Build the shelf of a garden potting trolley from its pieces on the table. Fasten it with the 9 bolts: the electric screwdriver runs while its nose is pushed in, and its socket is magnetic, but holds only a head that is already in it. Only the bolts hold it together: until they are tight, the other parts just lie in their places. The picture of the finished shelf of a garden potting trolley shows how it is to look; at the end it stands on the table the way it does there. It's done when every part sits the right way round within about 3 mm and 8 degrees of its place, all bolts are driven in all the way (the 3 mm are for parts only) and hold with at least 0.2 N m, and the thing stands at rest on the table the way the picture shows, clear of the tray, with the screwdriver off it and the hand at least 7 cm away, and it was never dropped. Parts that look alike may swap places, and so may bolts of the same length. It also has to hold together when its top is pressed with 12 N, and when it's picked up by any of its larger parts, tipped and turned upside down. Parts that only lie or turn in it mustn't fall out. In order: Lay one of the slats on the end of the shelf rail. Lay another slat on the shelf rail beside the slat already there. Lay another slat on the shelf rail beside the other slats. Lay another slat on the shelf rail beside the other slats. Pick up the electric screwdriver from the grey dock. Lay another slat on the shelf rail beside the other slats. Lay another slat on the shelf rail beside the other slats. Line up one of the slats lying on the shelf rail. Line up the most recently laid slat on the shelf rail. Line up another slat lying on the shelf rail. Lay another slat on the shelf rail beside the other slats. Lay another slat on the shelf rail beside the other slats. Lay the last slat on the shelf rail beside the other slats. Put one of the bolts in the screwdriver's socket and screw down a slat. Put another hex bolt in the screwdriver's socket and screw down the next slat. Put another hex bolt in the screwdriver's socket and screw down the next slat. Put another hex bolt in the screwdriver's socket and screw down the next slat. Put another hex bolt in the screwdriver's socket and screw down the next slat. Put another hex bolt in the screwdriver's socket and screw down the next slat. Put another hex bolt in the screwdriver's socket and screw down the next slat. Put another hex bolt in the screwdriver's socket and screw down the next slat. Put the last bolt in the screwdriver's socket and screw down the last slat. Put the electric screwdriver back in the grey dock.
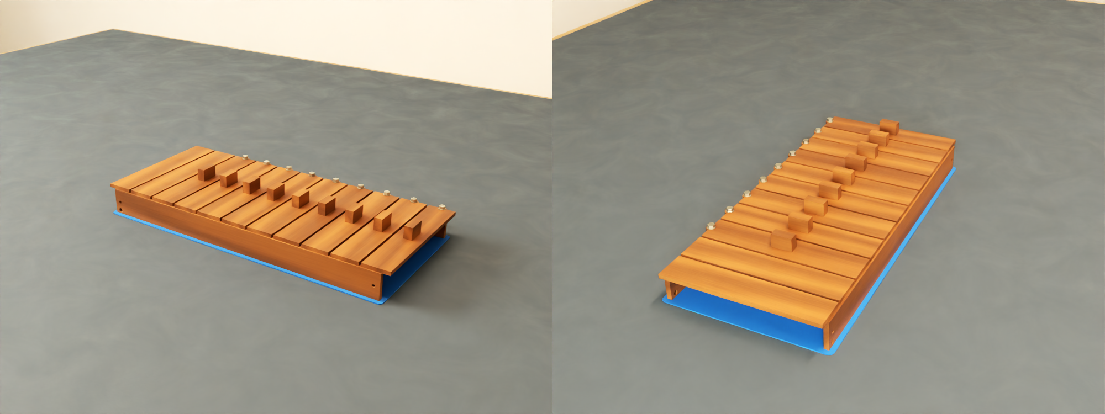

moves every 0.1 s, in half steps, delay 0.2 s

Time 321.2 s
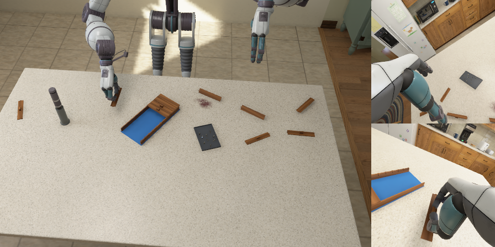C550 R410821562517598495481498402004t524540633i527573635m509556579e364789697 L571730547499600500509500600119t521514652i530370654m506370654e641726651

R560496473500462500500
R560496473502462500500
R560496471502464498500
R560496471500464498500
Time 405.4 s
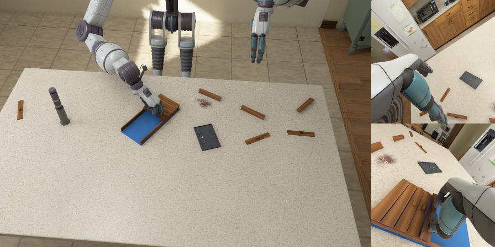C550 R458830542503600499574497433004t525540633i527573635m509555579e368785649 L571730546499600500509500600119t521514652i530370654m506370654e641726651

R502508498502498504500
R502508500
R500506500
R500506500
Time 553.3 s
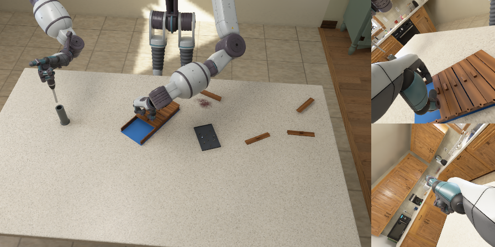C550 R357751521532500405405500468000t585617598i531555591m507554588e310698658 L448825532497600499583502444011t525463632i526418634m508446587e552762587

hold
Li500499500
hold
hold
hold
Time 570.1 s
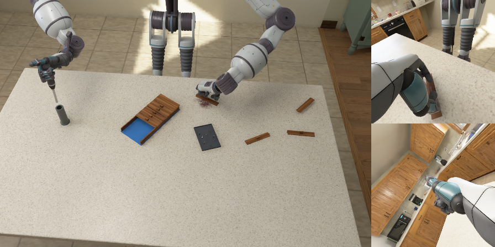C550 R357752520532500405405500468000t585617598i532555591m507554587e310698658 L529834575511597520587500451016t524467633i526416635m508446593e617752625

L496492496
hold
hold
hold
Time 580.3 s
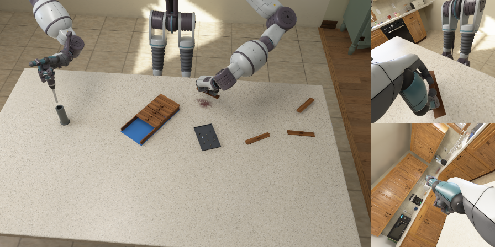C550 R357752520532500405405500468000t585617598i532555591m507554587e310698658 L528825574511597519586500449005t524461633i527427635m508444579e618749623

L489498493500488500500
L479498488500478500500
L473498484500470500500
L468498483500464502500
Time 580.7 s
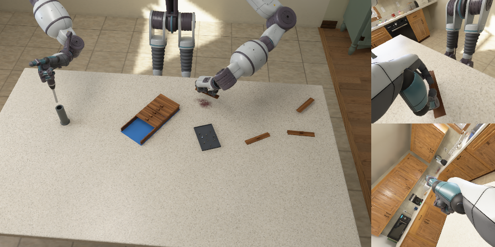C550 R357752520532500405405500468000t585617598i532555591m507554587e310698658 L526825572510597520589500455005t524461633i527427635m508444579e618749623

L468498481500462502500e505500510
L468498481498462500500
L468498481498462500500
L466498483500462502500
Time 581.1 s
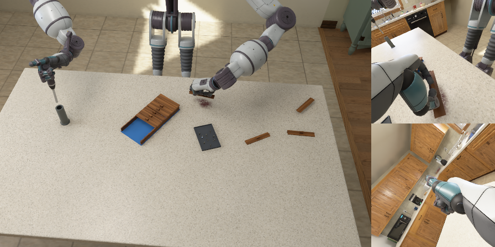C550 R357751520532500405405500468000t585617598i532555591m507554587e310698658 L519824568504597523598500480005t524461633i527427635m508444579e618750625

L466498481498462502500
L468498481498462500500
L468498481498464500500
L466496481498464502500
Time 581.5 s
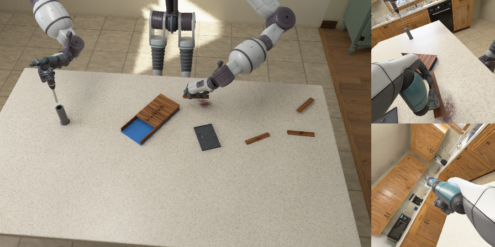C550 R357752520532500405405500468000t585617598i532555591m507554587e310698658 L511824564498597523600500509005t524461633i527427635m508444579e618752626

L466498483498462502500
L468498483498462500500
L468498481498462500500
L466498481498462500500
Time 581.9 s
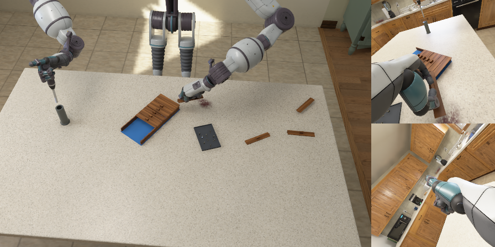C550 R357752520532500405405500468000t585617598i532555591m507554587e310698658 L504824560492597522593500536005t524461633i527427635m508444579e617754628

L466498483498462500500t500495498
L466496483498462500500
L466496483498462502500
L466498483498462500500
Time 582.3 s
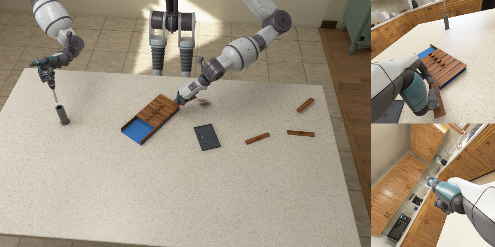C550 R357752520532500405405500468000t585617598i532555591m507554587e310698658 L497823555486597519580499560004t524461633i527427635m508444579e615758630

L466498481498464500500
L464498483498464500500
L466498483500462498500
L466498483500462498500
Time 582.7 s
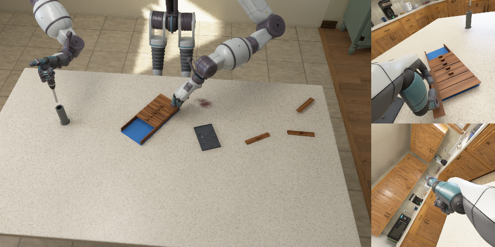C550 R357752520532500405405500468000t585617598i532555591m507554587e310698658 L489822551480597515560500580004t524460633i527427635m508444579e609765632

L466496481498462498500
L466498483498462498500
L466498483498462498500
L465500485498462498500e434546506
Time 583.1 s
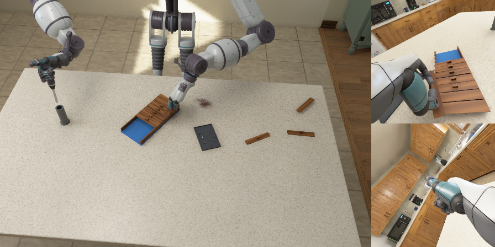C550 R357752520532500405405500468000t585617598i532555591m507554587e310698658 L482822547477597510535499594004t524460633i527427635m508444579e598776634

L464498483498462498500
L464496483500462498500
L462496483500462498500
L462498483500462498500t501495499i501506498
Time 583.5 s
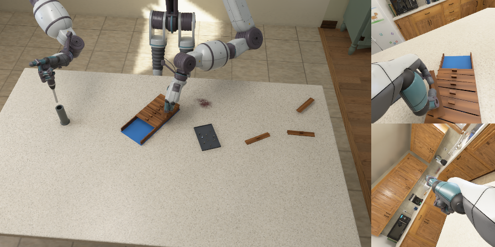C550 R357752520532500405405500468000t585617598i532555591m507554587e310698658 L475822543475597503508499600004t524460632i527428635m508444579e584786636

L462498483498462498500
L464498483498462498500
L464500483500462498500t501494498
L464498483500462498500e415514489
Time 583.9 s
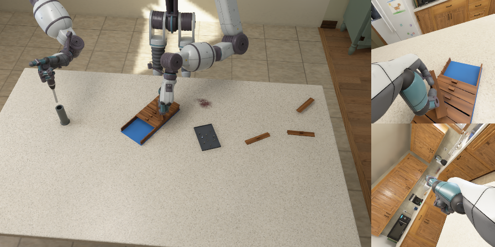C550 R356752520532500405405500468000t585617598i532555591m507554587e310698658 L467821539475597497480498598003t524460633i527429635m508444579e567794636

L464498483500464498500
L464498483500464498500t500494497
L464498483500462496500
L462496483500462496500
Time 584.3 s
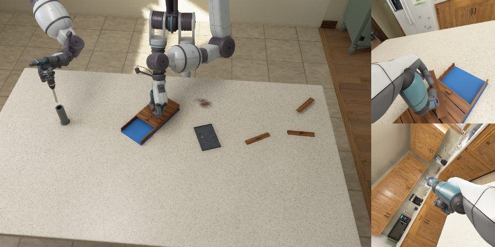C550 R357751520532500405405500468000t585617598i532555591m507554587e310698658 L459821534477597491454497589003t524460634i527429635m508444579e549797635

L462496481500462498500
L462500481500462498500e414490481
L466502483500466498500
L473512488500472498500e442488483
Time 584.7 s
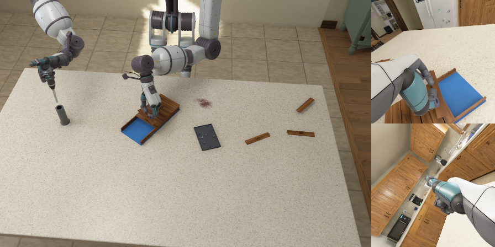C550 R356752520532500405405500468000t585617598i532555591m507554587e310698658 L452821530481597485431497572003t524460633i527429635m508444579e529798633

L481526494500480498500e472490480
L492538497500490498500e502492480
Rm501500496 L498540496
L502532500
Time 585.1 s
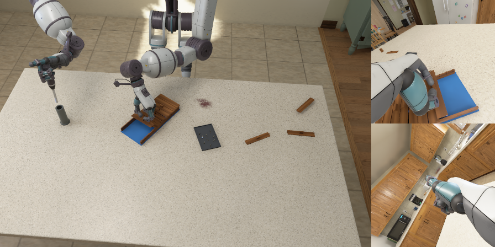C550 R356752520532500405405500468000t585617598i532555591m507554587e310698658 L447825528485597482419498558003t524460633i527429635m508444579e517796629

L500520504500500502500
Rm500501495 L498508502
hold
hold
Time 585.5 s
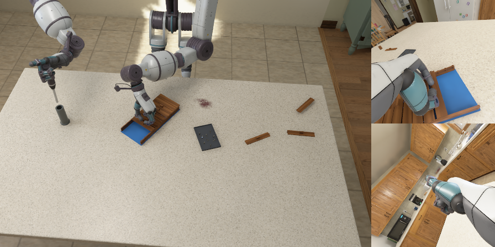C550 R357751520532500405405500468000t585617598i532555591m507553587e310698658 L447831527485597482418498557003t524459633i527428636m508444579e518795628

hold
Ri500500496
hold
hold
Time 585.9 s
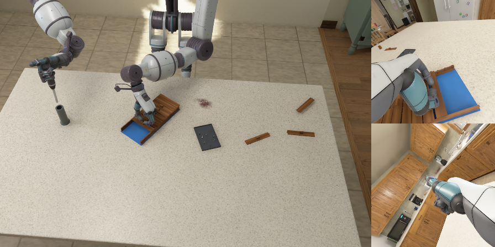C550 R357752520532500405405500468000t585617598i532555591m507553587e310698658 L447831527485597482418498558003t524459633i527428636m508444579e518795628

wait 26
Lt500496498
hold
hold
hold
Li501507496
hold
hold
hold
hold
hold
Lt500496499
hold
hold
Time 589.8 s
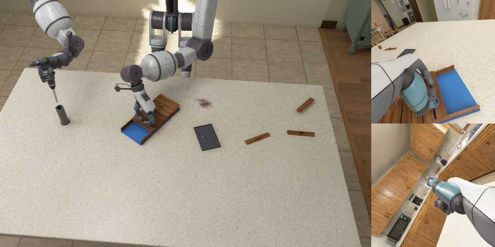C550 R357752520532500405405500468000t585617598i532555590m507553587e310698658 L447831527485597482418498558003t524459633i527428636m508444579e518795628

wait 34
L500502504502500498500
L501502506504500496500
L499502506506500496500
hold
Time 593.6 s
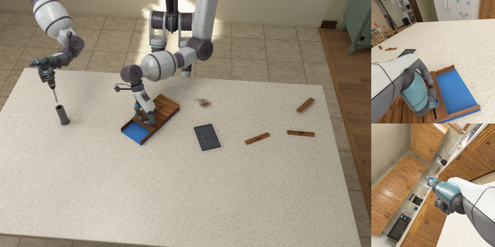C550 R357751520532500405405500468000t585617598i532554590m507553587e310698658 L447831528486597483418498557003t524459633i527428635m508444579e518795628

L498504504
L499502506502500500500
hold
hold
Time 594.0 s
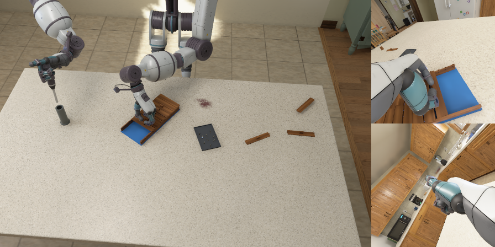C550 R357752520532500405405500468000t585617598i532554590m507553587e310698658 L447831528487598485418498557003t524459633i527428635m508444579e517795628

hold
hold
hold
hold
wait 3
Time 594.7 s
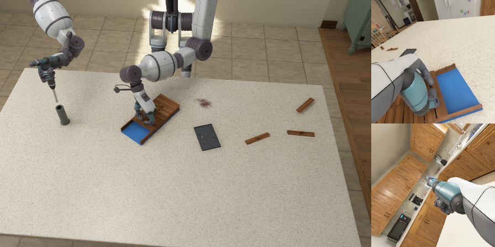C550 R357752520532500405405500468000t585617598i532554590m507553587e310698658 L447831528487598485418498557003t524459633i527428635m508444579e517795628

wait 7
L496502502
hold
hold
hold
hold
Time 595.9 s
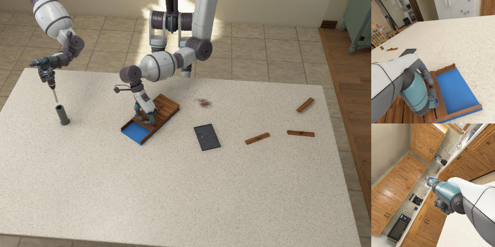C550 R357751520532500405405500468000t585617598i532554590m507553587e310698658 L447831528487598485418498557003t524459633i527428635m508444579e517795628

hold
Lt499495498
hold
hold
hold
hold
hold
hold
hold
Lt500495498
hold
hold
hold
Li501506497
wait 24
Lt500495497
hold
Li501506498
hold
hold
hold
hold
hold
hold
hold
hold
hold
hold
L498498504
hold
L496496504
L496496504500502500500
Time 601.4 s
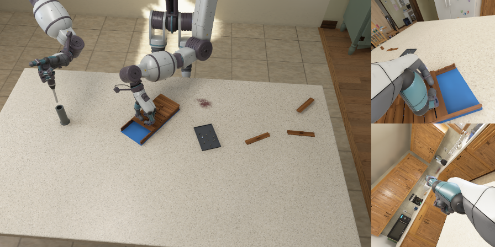C550 R357752520532500405405500468000t585617598i532554590m507553587e310698658 L447831528487598485418498557003t523459633i527428636m508444579e517795628

L494498504
hold
L494502504t501496498
L495504506500502500500t501498500
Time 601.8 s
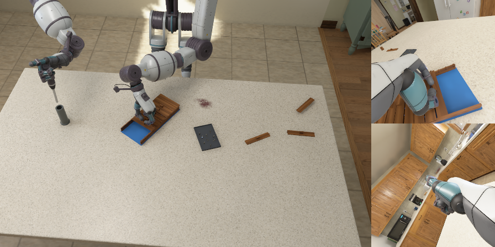C550 R357751520532500405405500468000t585617598i532554590m507553587e310698658 L447831528487598485418498557002t523458632i527427636m508444579e517795628

L495504506i501506497
L500498500500500500500t501500500
hold
Lt500498500i501507498
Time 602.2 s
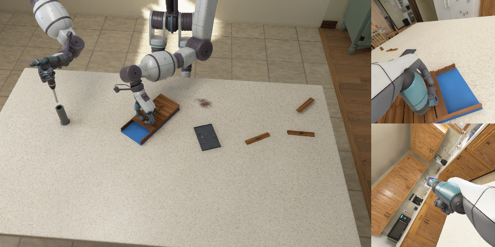C550 R357752520532500405405500468000t585617598i532554590m507553587e310698658 L447831528487598485418498558000t524455631i527428636m508444579e517795628

Lt500498500i501506498
hold
L494500504
L494500504
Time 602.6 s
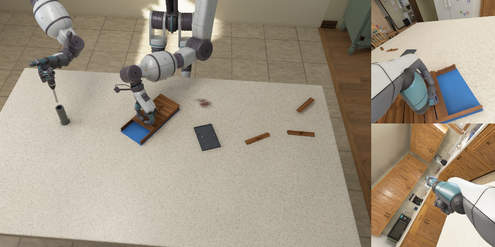C550 R357751520532500405405500468000t585617598i532554590m507553587e310698658 L448831528487598485418498557000t525453631i527431635m508444579e517795628

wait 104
Lt500503500i500501498m500501502
Lt500509502i499493499m500502508
Lt499514504i498487500m500501508
Lt499513503i498486500m500500508
Li499492500m500500507
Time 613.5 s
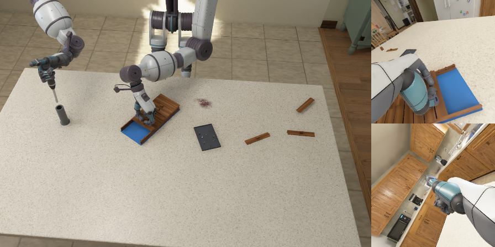C550 R357752520532500405405500468000t585617598i532554590m507553587e310698658 L447831528487598485418498558001t525458632i527427634m509446584e517795628

Lt500502499
Lm500500503
hold
hold
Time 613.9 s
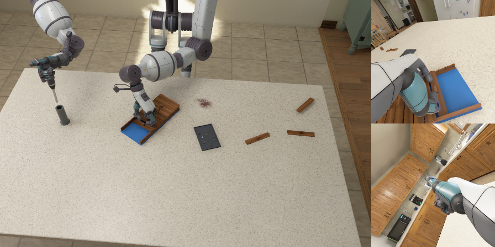C550 R357751520532500405405500468000t585617598i532554590m507553587e310698658 L447831528487598485418498558016t524468634i526416635m508446592e517795628

hold
L500496500
L500488502
L502478502
L504472504
L504472506
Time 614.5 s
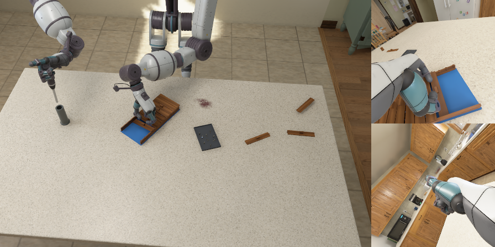C550 R357751520532500405405500468000t585617598i532554590m507553587e310698658 L447829528487598485418498558016t524468633i526416635m508446593e517795628

L504478506
L504488504
hold
hold
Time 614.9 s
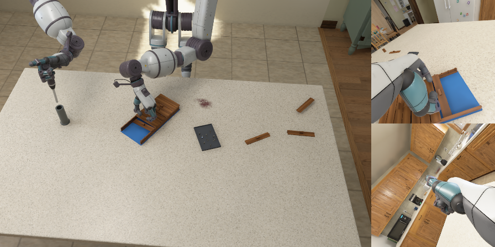C550 R357751520532500405405500468000t585617598i532554590m507553587e310698658 L448824529487598485418498558016t524468633i526416635m508446593e517795627

hold
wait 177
L498504500498500498500
L496510500494500495500
L492522503489502487500
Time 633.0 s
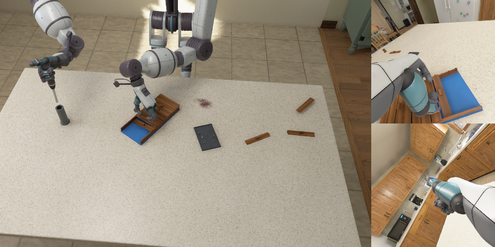C550 R357752520532500405405500468000t585617598i532554590m507553587e310698658 L448823529487598485418498558016t524467633i526416635m508446593e517795627

L486534503484506481500e504498498
L488538503484506481500
L492536499487502485500
L496530496491502493500
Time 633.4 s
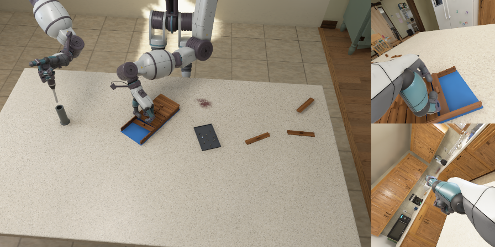C550 R356751520532500405405500468000t585617598i532554590m507553587e310698658 L446829529497597476420512559016t524468633i526416635m508446593e517795627

L500522496
L502516498
Rt494503499i500500497m500500496 Lt499502500
Rt494503499i500500496 Lt499502500
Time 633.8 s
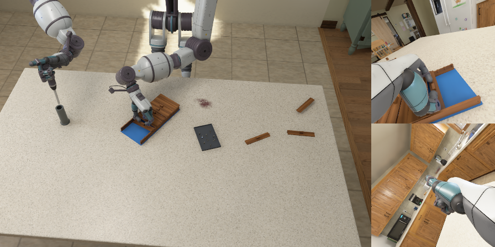C550 R356752521532500405405500468000t585617598i532555588m507553585e310698658 L446834528502596472422519559014t525466633i526416635m508446593e517795627

Rt494503499m500500496 Lt499498501i500504501
Rt494503499i500500497 Lt500497501
Rt494502499i500500497 Li501505500
Rt495502499m500501495 Lt500498500i501506500
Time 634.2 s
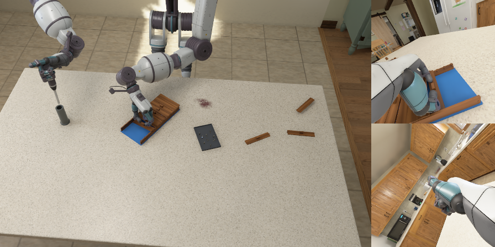C550 R357752520532500405405500468000t578620597i532554588m507552584e310698657 L446835528502596472422519559013t524465633i526418635m509446592e517795628

Ri500499494m500501492 Lt500498500i501505500
Rt498501500i500500497 L502502500t500498500i500501500
Ri500500497m500501496 Lt500498500
Ri500500497 Lt500497500
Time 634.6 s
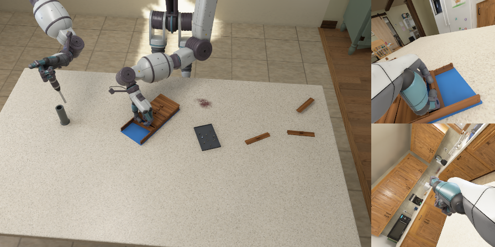C550 R357752520532500405405500468000t573623596i532554583m507551581e310698658 L446835528502596472422519559007t524462634i527423636m509446592e517795628

Ri501500497 Lt500496500i500499500
Ri501500497m500501496 Lt500496500
Ri500500497 Lt500496500
Ri500500497 Lt500501499i500502499
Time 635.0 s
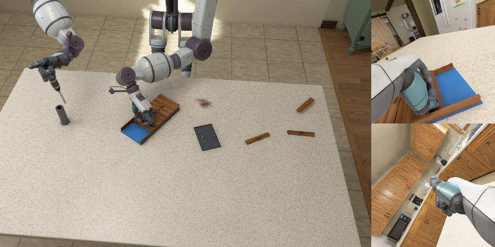C550 R356752521532500405405500468000t571623596i532554579m507550580e310698658 L446835528502596471422519559004t525458634i526422636m509446592e517795628

Ri500501497m501501496 Lt500499498i501505498m500500499
Ri500501497 Lt500497497i501506497m500500496
Ri500501497 Li501505498
Rm500501496 Lt500496498m500500496
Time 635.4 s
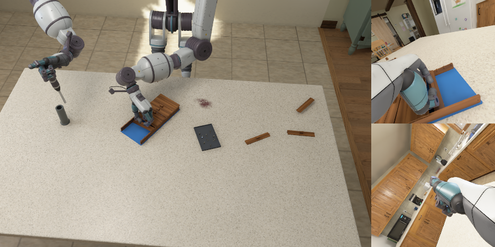C550 R357752520532500405405500468000t571623596i532555575m507549579e310698658 L446835528502596472422519559003t525458633i527423635m509446591e517795628

Ri500501497 L500498500t500497499i500504499m500500496
Rm500501496 Lm500500496
Ri500501498 L500496500498500500500t500496499m500500496
Ri500501498m500501496 Li501505498m500500496
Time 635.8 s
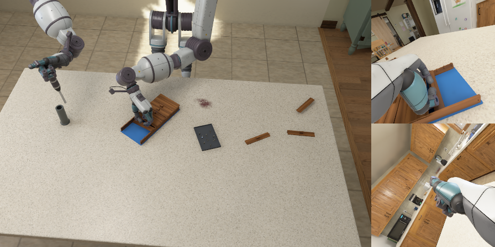C550 R357751520532500405405500468000t571623596i532556572m507549577e310698658 L446835528502596471422519559001t525457632i527424635m509446586e517795628

L502498502m500500496
Ri501501499m500501496 L502498502500500502500
Ri501502499 L502494500500500504500t501495498m500499498
L502490500505500508500m500499498
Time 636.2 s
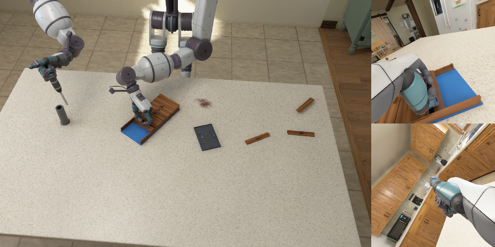C550 R356752521532501405405500468000t571623596i532557570m507547577e310698658 L446834528502596471422520559001t524457633i527425635m509445581e517795628

Rm500502496 L502488500507500509500
L502486500507500509500
Rm500502496 L502486500507500509500t500495498
Rm501502496 L502486500509500509500
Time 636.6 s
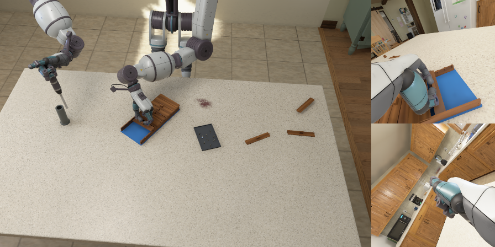C550 R357751520532500405405500468000t571623596i533557570m507546572e310698658 L446832528496596474421513560001t524457633i527425635m509445578e518795628

L502488500509500509500e503498494
L500488500507500509500i501505499
Rm500503498 L500494500504498506500
L500500502
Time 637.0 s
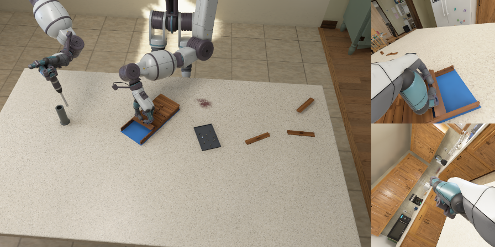C550 R357752520532500405405500468000t571623596i533557570m507545570e310698658 L446829528489597479420504560001t524456633i527425635m509445578e519795628

L498504502500496500500t501494497i501506497
L498508502498496498500
L498508502
hold
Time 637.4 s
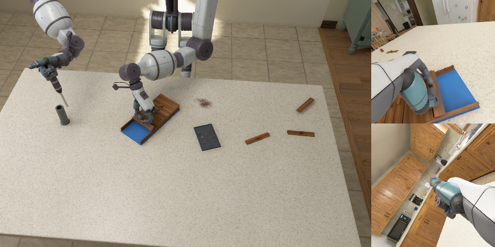C550 R357752520532500405405500468000t571623596i533557570m507545570e310698658 L446830529488597480419502558001t524456633i527425636m509445578e518795628

L500500500
hold
hold
hold
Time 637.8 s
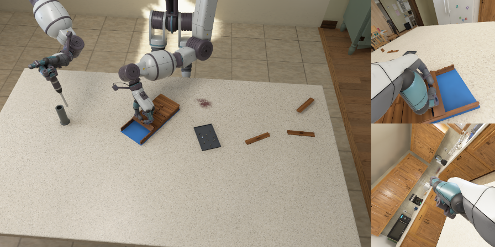C550 R357751520532500405405500468000t571623596i533557570m507545570e310698658 L446830529489597480419503558001t524456633i527425636m509445578e517795629

hold
hold
hold
Lt501495498
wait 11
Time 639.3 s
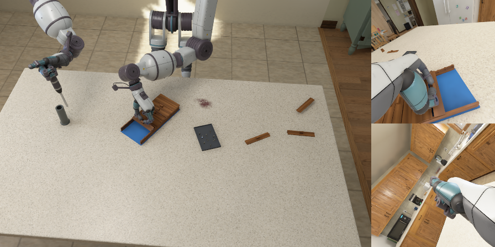C550 R357752520532500405405500468000t571623596i533557570m507545570e310698658 L446830529489597480419503558001t524456633i527425636m509445578e517795629

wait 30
Lt502495499
hold
hold
hold
hold
